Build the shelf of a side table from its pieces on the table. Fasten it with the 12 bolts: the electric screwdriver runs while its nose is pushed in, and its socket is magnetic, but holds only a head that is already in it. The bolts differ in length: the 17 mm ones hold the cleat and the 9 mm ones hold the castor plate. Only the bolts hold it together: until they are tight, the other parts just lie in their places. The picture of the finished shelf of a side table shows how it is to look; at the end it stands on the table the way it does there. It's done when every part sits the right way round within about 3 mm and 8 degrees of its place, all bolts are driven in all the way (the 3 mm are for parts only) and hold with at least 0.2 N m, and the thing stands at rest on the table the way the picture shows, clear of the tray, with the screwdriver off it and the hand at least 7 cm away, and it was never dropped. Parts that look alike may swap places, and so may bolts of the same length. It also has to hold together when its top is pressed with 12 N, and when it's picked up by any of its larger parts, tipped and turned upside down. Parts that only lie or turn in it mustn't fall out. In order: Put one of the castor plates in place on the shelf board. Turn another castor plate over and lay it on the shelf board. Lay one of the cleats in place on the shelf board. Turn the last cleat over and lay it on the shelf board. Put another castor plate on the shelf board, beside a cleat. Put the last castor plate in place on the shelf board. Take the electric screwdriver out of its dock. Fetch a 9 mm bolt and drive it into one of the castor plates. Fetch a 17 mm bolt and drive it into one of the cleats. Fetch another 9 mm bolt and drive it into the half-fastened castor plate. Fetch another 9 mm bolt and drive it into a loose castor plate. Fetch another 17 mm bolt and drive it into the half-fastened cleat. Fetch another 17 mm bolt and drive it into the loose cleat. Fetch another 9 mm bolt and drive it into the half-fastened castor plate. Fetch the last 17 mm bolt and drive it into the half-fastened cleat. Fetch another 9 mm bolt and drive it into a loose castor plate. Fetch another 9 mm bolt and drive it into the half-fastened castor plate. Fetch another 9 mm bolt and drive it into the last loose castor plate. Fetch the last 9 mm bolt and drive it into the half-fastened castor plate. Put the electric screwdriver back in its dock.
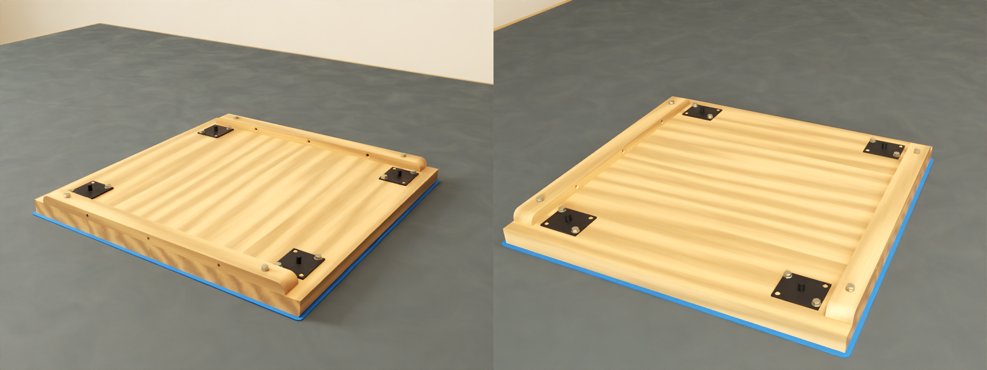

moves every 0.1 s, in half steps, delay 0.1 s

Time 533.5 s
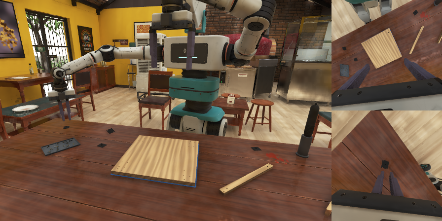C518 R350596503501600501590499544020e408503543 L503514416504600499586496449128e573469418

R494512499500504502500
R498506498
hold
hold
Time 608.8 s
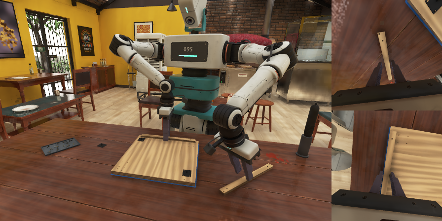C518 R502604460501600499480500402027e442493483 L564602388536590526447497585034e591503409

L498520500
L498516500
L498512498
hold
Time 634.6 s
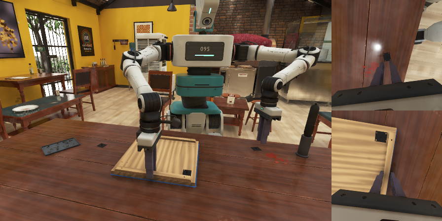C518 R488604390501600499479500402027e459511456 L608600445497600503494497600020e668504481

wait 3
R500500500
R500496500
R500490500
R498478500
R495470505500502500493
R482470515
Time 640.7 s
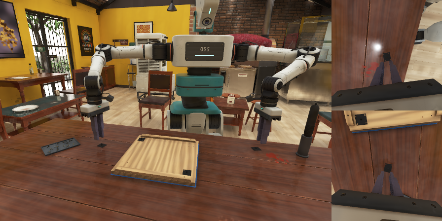C518 R420600451501600499456500410020e410502520 L608600445497600503494497600020e668504481

R512526490
R511524492
R508520497
R504514499
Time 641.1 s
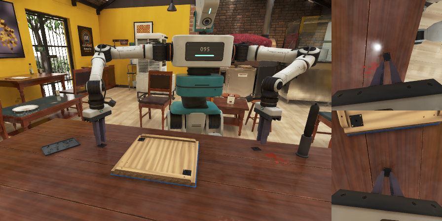C518 R423605449501600500455500411020e410502516 L608600445497600503494497600020e668504481

R502510500
hold
hold
hold
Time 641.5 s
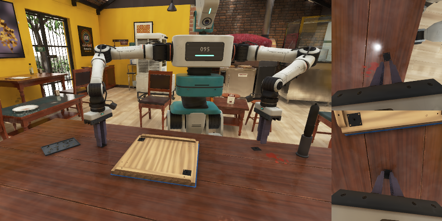C518 R423607449501600499455500411020e411503515 L608600445497600503494497600020e668504481

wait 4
R500500500500502500480
hold
hold
hold
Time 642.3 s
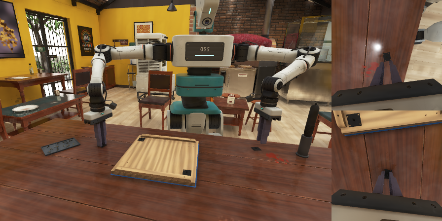C518 R423607449501600499454500411005e411503515 L608600445497600503494497600020e668504481

hold
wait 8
R500496500
R500490500
R502476498500502500500
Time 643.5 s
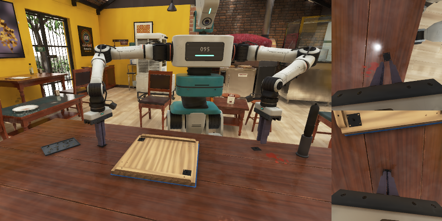C518 R423607449501600499454500411003e410503515 L608600445497600503494497600020e668504481

R507462495500506500500
R516446487500512500500
R522432478502522500500
R530424472502530500500
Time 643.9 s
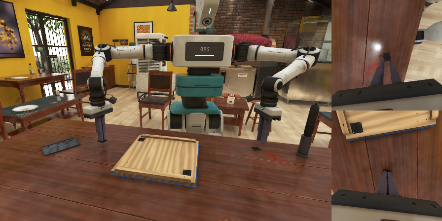C518 R425599447501600499450499413003e410502517 L608600445497600503494497600020e668504481

R537422469500536500500
R538420463500540500500e505484471
R539420458502542500500
R539426458502544500500
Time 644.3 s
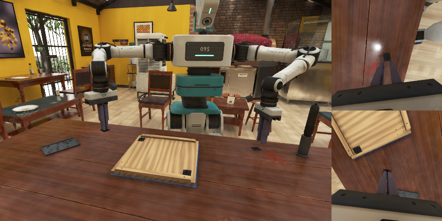C518 R432581439500600499429499430003e411500513 L608599445497600503494497600020e668504481

R537438459500542500500e512480455
R539460458500542500500
R541486458500542500500
R541520458500542500500e519492450
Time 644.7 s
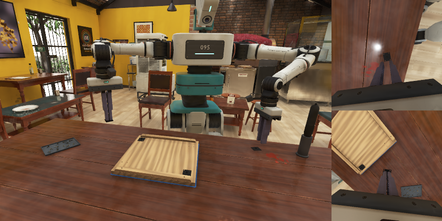C518 R440568429500600500410500457003e413495503 L608599445497600503494497600020e668503481

R544548460498542500500 Le502508502
R546566459498542500500e527506446
R549574459498542500500
R545570457498540500500
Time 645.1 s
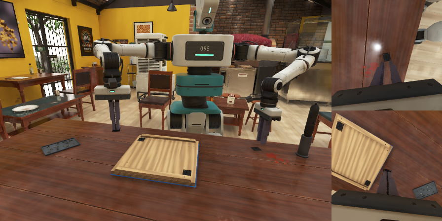C518 R448577420500600500401500489003e419496491 L608600446497600503494497600020e668504481

R536572463498536500500
R527562469498528498500
R517552481498518500500
R508536490498510500500
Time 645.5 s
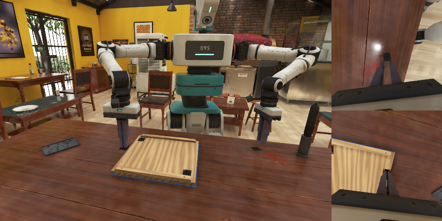C518 R456592411499600500401499516003e426500479 L608600445497600503494497600020e668504481

R503524495
R500512498e503498495
R500504500500500500500
hold
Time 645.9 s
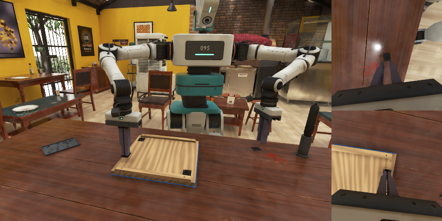C518 R456598409499600499402499520003e428502477 L608600445497600503494497600020e668504481

hold
hold
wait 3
R499502496
R498504490
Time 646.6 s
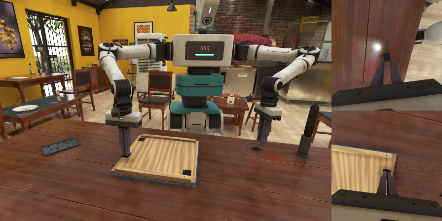C518 R457598409499600499402499521003e428502477 L608600445497600503494497600020e668504481

R496508478500502500500
R492510467
R492512469500502500500
R496514478
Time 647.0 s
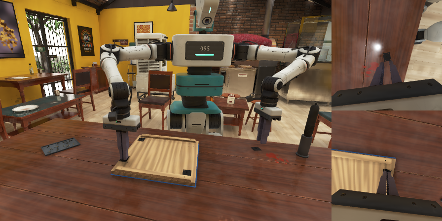C518 R456600404500600500402500522003e431503474 L608600445497600503494497600020e668504481

R498516488
R499516496
R500514500
R500510500
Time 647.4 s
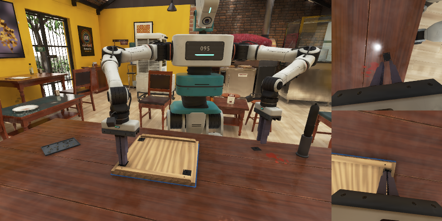C518 R455603402499600499402500522003e434506471 L608600445497600503494497600020e668504481

hold
hold
hold
hold
hold
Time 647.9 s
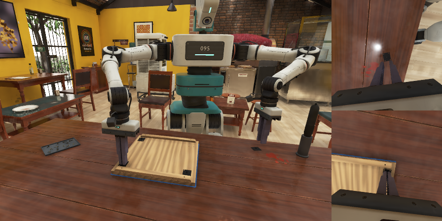C518 R455603402499600499402499522003e434506471 L608600445497600503494497600020e668504481

R500508502502500500514
R500506502500500500508
hold
hold
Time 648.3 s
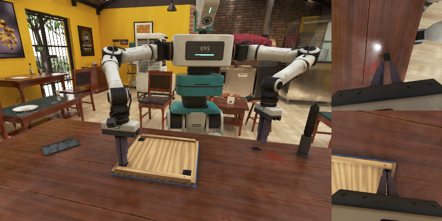C518 R455603401499600499402499522003e434506471 L608600445497600503494497600020e668504481

hold
hold
hold
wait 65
L496506501
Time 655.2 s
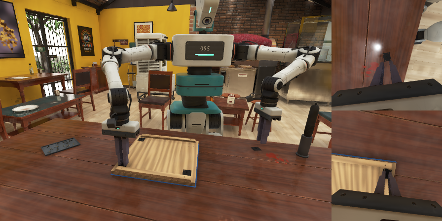C518 R455604402499600499402500522011e434506471 L608600445497600503494497600020e668504481

L490514502500498500500
L484522503500496500500
L480526502500494500500
L486526501
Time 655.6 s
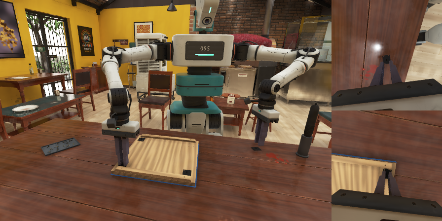C518 R455604402499600499402500522011e434506471 L606603446497600503492497600020e666505480

L492522499
L494518501
L496512501
L498506500
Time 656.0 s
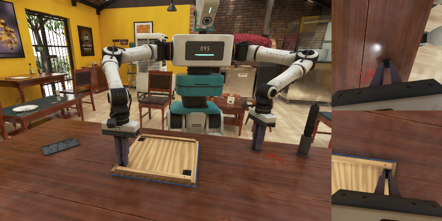C518 R455604402499600499402500522011e434506471 L604608446497600503491497600020e664508478

hold
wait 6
L500498500
L500494500
L502486500
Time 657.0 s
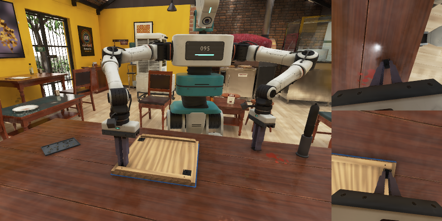C518 R455604402499600499402500522011e434506471 L604608446497600503491497600020e664509477

L506478501500498500500
L511474504
L515474505500498500500
L515478505502498500500
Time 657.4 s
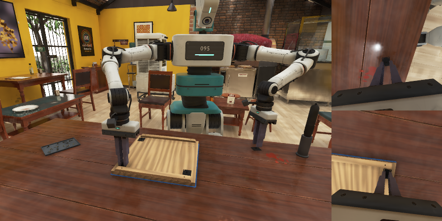C518 R455604402499600499402500522011e434506471 L605604446497600502490497599020e666506479

L515484505502498500500
L509492504500498500500
hold
hold
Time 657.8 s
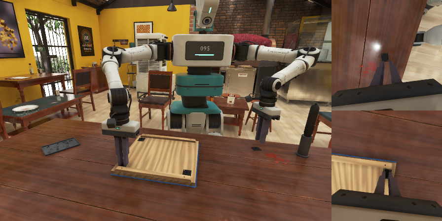C518 R455604402499600499402500522011e434506471 L608600448497600503488497599020e669505482

hold
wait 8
L498502498
L491510497
L487518494500502500500
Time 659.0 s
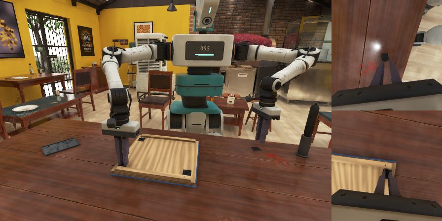C518 R455604402499600499402500522011e434506471 L608600448497600503488497599020e668505482

L482524493
L483526495500502500500
L491522497
L495516497
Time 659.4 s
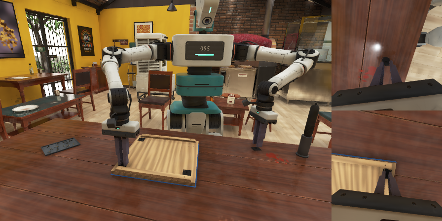C518 R455604402499600499402500522011e434506471 L604605446497600503489497599020e665507479

L497512496
L498508498
hold
hold
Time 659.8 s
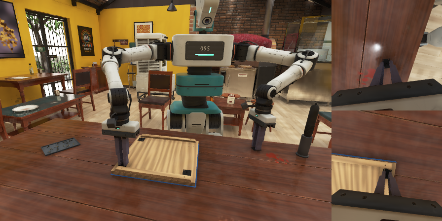C518 R455604402499600499402500522011e434506471 L604608446497600503490497599020e664509478

L500500500
hold
hold
hold
L500500500500500500480
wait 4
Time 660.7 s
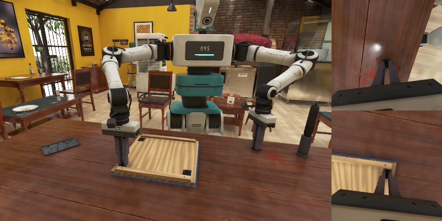C518 R455604402499600499402500522011e434506471 L604608446497600503490497599004e664509478

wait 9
R498498500 L500498500
R498490500 L500492500
R498478500 L498480500
R494466501 L492466501500496500500e499480496
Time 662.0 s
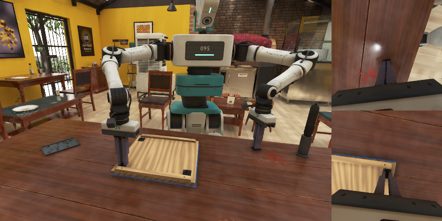C518 R455603402499600499402500522011e434506471 L604607446497600503490497599003e664509478

R480462502 L480456504500490500500
R461458499 L463446507502482500500
R442458496 L450436507502476500500
R426462497 L441430509500470500500
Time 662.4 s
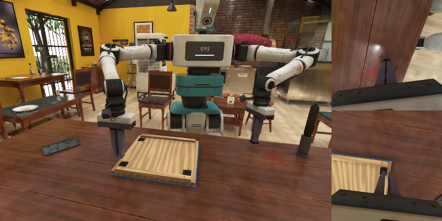C518 R450595402499600499402499522011e431503474 L599598447497600503482497598003e663504476

R427472499 L435428510500466500500
R439480499 L433426510500464500500
R459488499 L433426510502464500500e453462464
R480492500 L433426512502464500500
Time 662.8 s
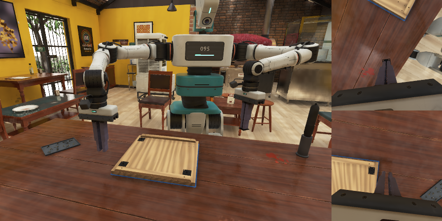C518 R435588401500600499402500522011e428501477 L584581448496600501458497591003e656499469

R492496499 L428436509500464500500
L424458508500466500500
L422486506500466502500
L422514506500464502500
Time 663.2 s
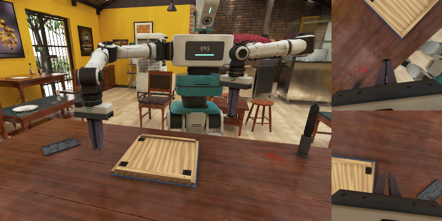C518 R432587401500600499402500522011e427501478 L568568450496600501435497576003e643492461

L422536508500464500500
L420552508498464500500
L420560508498464502500
L423564510498464502500
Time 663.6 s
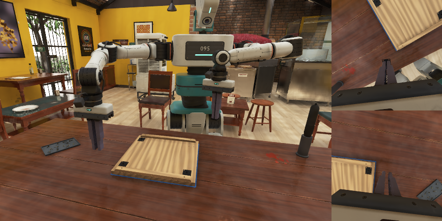C518 R433587401499600499402499522011e427500478 L549575451496600500416497555003e626495455

L426568509498466502500
L430566508498470502500
L443560508500474500500
L460550505498482500500
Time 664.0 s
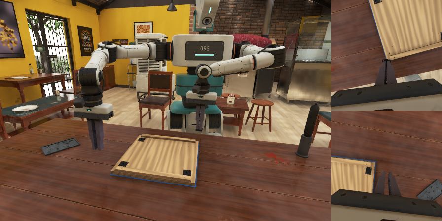C518 R433587401499600499402499522011e427500478 L533589453496600499405496531003e609505453

L476538502498490502500
R500500500 L490524502500494502500
L498514500
L500506500
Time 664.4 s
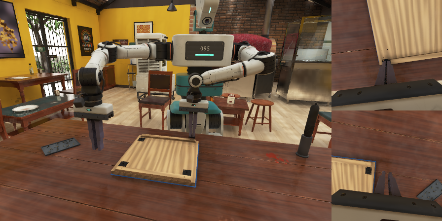C518 R432587401499600499402499522011e427501478 L526598454496600499402496521003e602511453

hold
hold
hold
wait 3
L499502494
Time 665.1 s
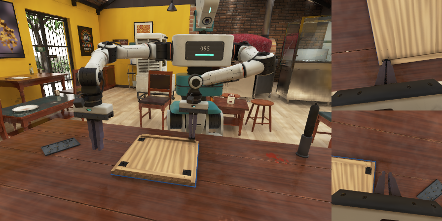C518 R432587401499600499402500522011e427501478 L526598454496600499402496521003e602511454

L497504484
L493508475
L494510467
L497510470498500500500
